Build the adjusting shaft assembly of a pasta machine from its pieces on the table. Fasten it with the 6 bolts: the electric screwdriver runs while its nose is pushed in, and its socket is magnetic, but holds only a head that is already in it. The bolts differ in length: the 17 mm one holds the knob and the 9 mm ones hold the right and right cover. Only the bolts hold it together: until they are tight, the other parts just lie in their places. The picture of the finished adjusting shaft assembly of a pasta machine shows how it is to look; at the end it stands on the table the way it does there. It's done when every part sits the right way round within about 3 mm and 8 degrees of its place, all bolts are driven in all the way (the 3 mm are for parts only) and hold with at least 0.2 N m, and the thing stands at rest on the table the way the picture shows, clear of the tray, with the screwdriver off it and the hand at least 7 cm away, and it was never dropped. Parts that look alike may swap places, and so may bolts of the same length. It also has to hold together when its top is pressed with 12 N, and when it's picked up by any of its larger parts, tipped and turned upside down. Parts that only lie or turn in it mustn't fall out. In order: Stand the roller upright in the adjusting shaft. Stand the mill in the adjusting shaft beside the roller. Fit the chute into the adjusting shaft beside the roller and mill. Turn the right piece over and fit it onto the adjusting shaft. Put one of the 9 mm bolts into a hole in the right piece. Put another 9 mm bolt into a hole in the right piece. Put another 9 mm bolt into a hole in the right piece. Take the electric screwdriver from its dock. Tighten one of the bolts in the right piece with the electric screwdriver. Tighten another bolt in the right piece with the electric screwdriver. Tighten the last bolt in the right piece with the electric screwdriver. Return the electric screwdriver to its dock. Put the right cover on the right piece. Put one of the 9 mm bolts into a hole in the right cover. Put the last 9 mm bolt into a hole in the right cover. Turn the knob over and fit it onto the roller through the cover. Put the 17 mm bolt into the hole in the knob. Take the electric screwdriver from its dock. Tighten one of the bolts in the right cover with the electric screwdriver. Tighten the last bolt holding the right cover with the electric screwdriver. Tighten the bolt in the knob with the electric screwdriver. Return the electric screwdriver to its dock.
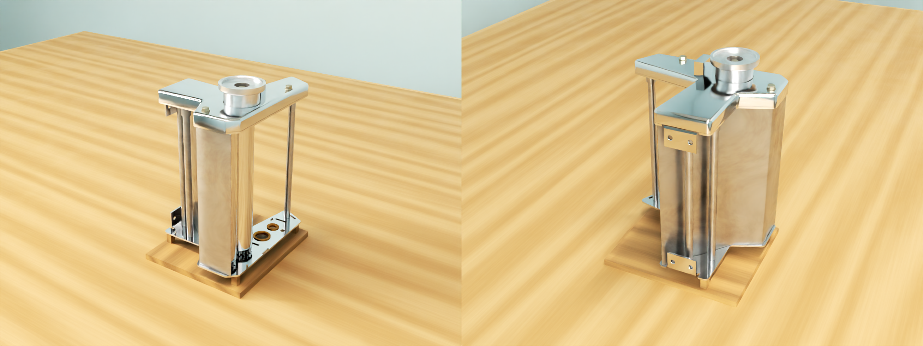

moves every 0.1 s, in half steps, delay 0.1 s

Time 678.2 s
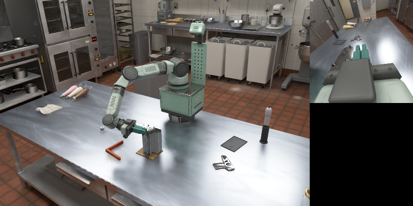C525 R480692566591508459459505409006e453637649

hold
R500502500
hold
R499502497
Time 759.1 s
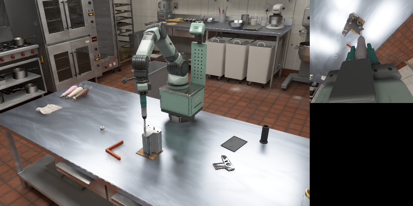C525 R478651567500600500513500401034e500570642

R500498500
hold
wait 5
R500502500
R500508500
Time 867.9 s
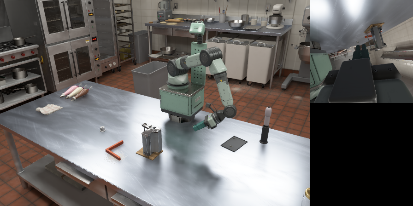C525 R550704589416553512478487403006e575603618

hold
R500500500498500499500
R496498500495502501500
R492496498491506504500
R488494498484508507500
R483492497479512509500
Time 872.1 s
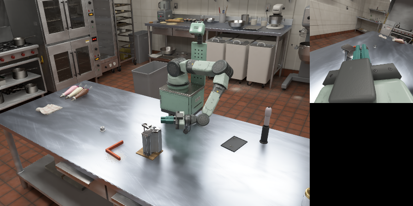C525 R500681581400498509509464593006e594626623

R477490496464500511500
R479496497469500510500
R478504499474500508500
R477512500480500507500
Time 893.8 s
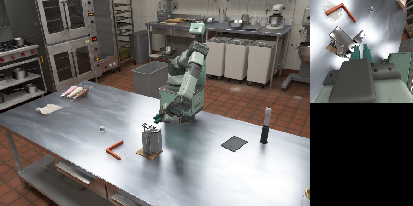C525 R493684583440567544489439578014e555594614

R500502500500492463500
R498502499499490465500
R498502499497488466500
R498502499494488467500
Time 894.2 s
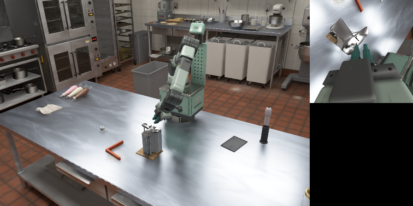C525 R493685583458581541468444577014e544587617

R497500498491486467500
R498500496488484468500
R498500496487482470500
R498502496486482471500
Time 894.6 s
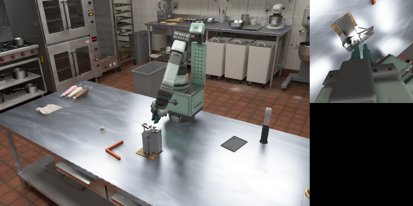C525 R492685582475592531447460575014e533580622

R497500498484480472500
R498498496481480477500
R496498495478480478500
R496502495479480481500
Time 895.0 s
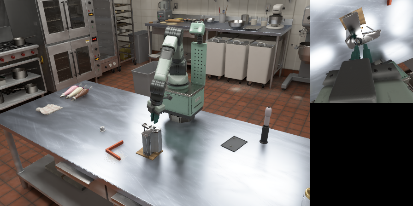C525 R492685581489598516430481569014e523574628

R493504496479480484500
R498512496484484488500
R499516497488490493500
R500518500493494496500
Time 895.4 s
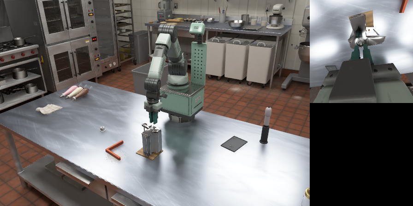C525 R491687581499600501421498561014e515571633

R500514500
R498508499
hold
hold
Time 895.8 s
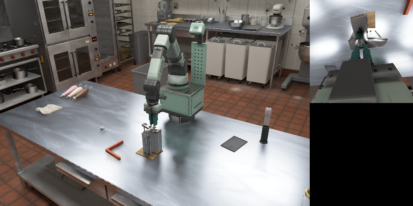C525 R490689580500600499420500559014e513572633

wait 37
R500502500
R500504500
R502508501
R502510501
R500512500
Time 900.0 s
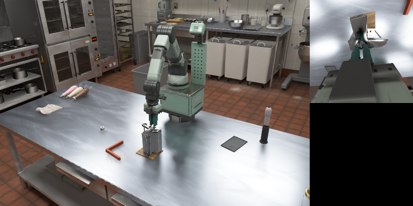C525 R490690581500600500420500560014e513572633

R500512500
R500510500
hold
R500502500
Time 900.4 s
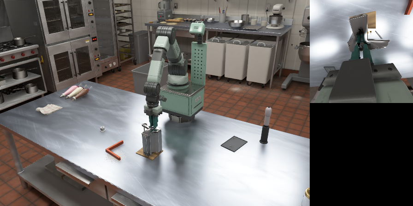C525 R491692581500600500420500560014e512574632

hold
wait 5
R499498497
hold
hold
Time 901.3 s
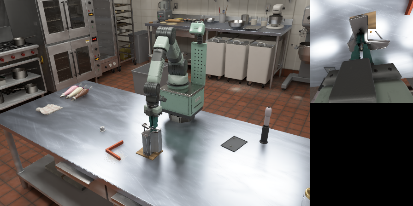C525 R490692580500600500420500560014e512574631

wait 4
R501500498500500500486
hold
R500500500
hold
hold
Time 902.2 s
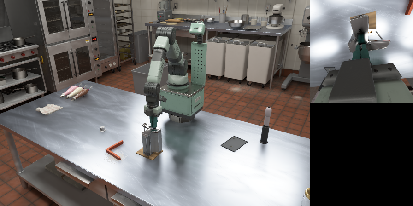C525 R491692580500600500420500560006e513574631

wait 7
R500496500
R500492500
R498490499500496500500
R499488497500486500500
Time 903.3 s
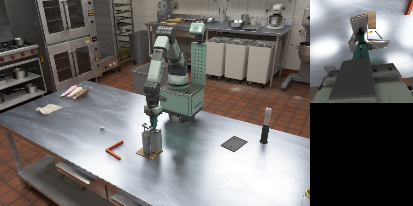C525 R491691580500600500420500560006e513573632

R501486498500472500500
R504488498500454500500
R505494496500436500500
R503498495500422500500
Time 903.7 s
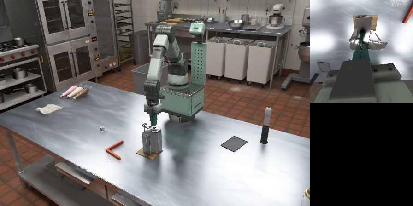C525 R491689580500600500409500541006e511572634

R503500495500418500500
R506502494500416500500
R506500494500412500500
R505500496500414500500
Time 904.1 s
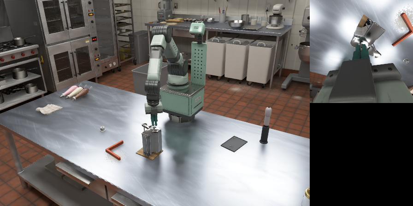C525 R492689578500600500402500481006e506573635

R503500495500416500500
R504500493500412500500
R504500493500412500500
R506500494500412500500
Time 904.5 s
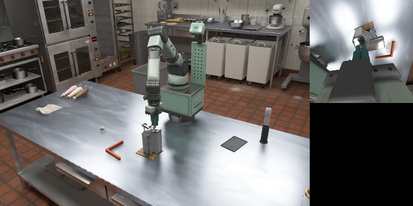C525 R493689577500600500434500425006e500574637

R505500496500412500500
R503500495500412500500
R504500493500412500500
R506500494500414500500
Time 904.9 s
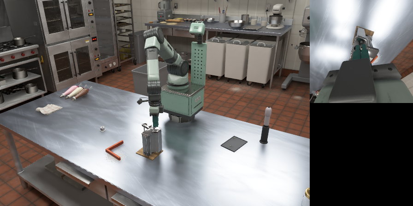C525 R494689576500600500495500400006e495577638

R505500496500414500500
R503500495500412500500
R504500493498414499500
R506502494500414500500
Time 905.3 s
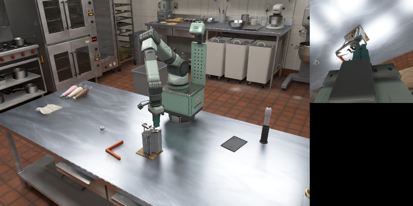C525 R494688575500600500557500418006e489580639

R503500495500414500500
R503500495500416500500
R503504495500424500500
R505506496500438500500
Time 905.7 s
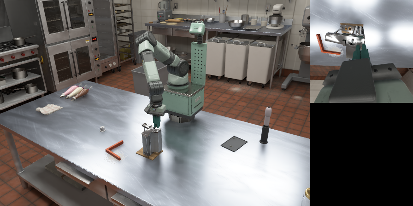C525 R495688573500600500595500469006e483584640

R504506498500456500500
R501508498500472500500
R500508500
R500506500
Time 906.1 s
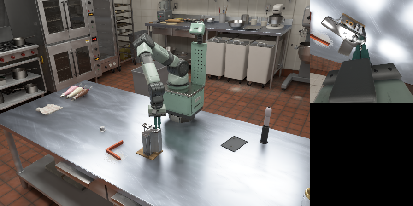C525 R496690573500600500600500505006e480587639

R500504500500500500500
hold
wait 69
R500502500
R499504502
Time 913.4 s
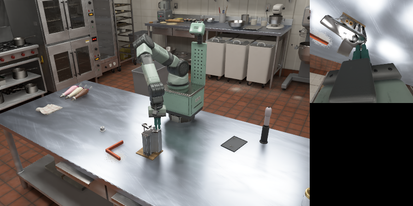C525 R496691573500600500600500506006e480587639

R501506503
hold
hold
R500502500
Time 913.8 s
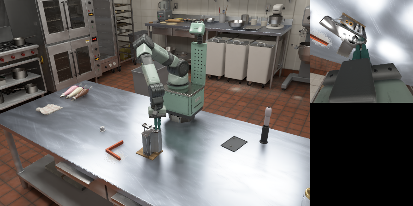C525 R496692573500600500600500506006e480588639

hold
R500500500
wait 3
R500502500
R500506500
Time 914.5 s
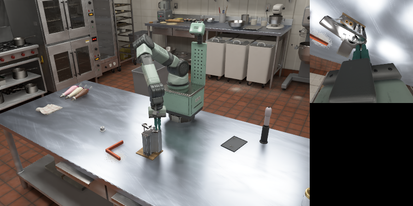C525 R496692573500600500600500506006e480588639

R500508500
R500508500
R500508500
R501508498
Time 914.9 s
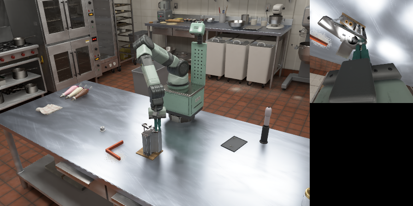C525 R496694573500600500600500506006e480588638

R500500500
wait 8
R500502500
hold
R500504500500506500500
R500504500500514500500
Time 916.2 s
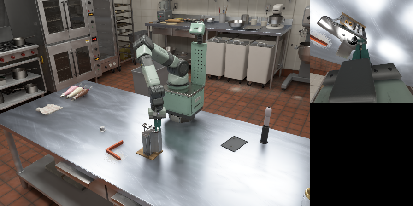C525 R496694573500600500600500505006e480588638

R500504500500526500500
R500504500500536500500
R500504500500544500500
R500504500500550500500
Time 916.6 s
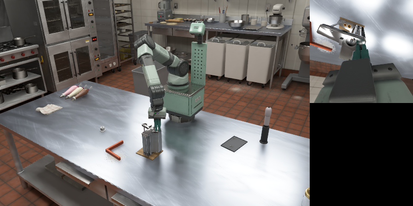C525 R496694573500600500599500483006e481587638

R500504500500554500500
R500504500500554500500
R500504500500554500500
R500504500500556500500
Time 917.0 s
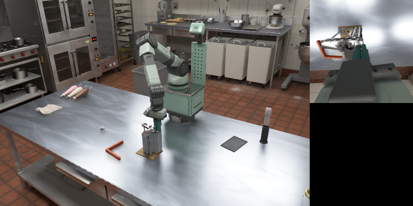C525 R496694573500600500585500447006e485585637

R500504500500556500500
R500504500500554500500
R500504500500554500500
R500504500500556500500
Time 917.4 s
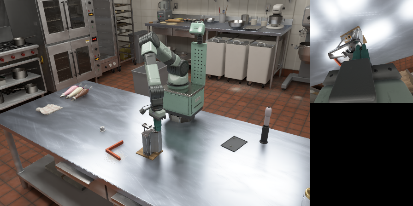C525 R496694573500600500556500417006e489583635

R500504500500554500500
R500504500500554500500
R500504500500556500500
R500504500500554500500
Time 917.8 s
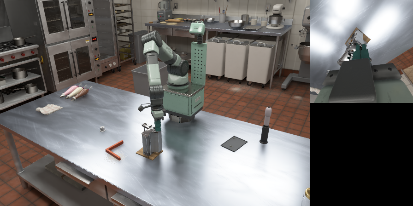C525 R496694573501600500519500402006e492581634

R500504500502554501500
R500504500502554501500
R500504500500556500500
R499504502500556500500
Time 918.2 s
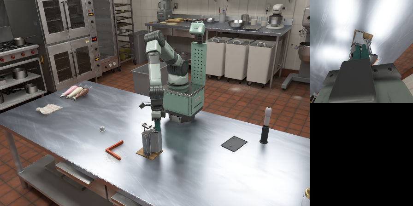C525 R496694573500600500478500402006e496580633

R499504502500554500500
R499504502500556500500
R499504502500554500500
R499504502502554501500
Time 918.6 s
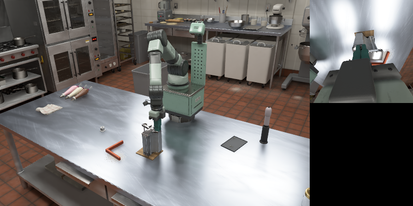C525 R496694573501600499441500419006e500579632

R499504502502554501500
R499504502502556501500
R499504502500556500500
R499504502500554500500
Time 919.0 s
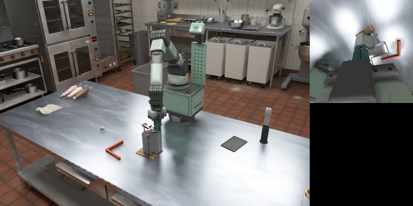C525 R496694573500600500414500450006e504578631

R499504502500554500500
R499504502502554501500
R499504502502554501500
R499504502500554500500
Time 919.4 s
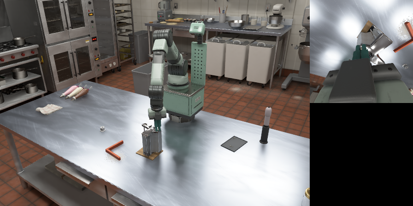C525 R496694573500600500401500488006e508577629

R499504502500554500500
R499504502502556501500
R499504502502556501500
R499504502500556500500
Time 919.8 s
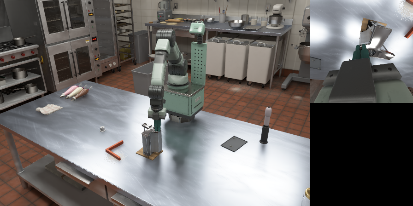C525 R496694573500600500404500529006e512577628

R499504502500554500500
R499504502500554500500
R499504502500556500500
R499504502500554500500
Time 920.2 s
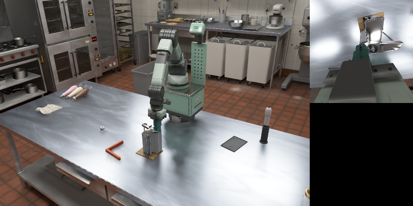C525 R496694573500600499423501564006e516577627

R499504502502556501500
R499504502502554501500
R499504502500554500500
R499504502500556500500
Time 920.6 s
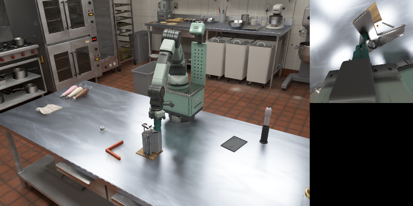C525 R496694573500600500455500589006e520577626

R500504500500556500500
R500504500500556500500
R500504500500556500500
R500504500500556500500
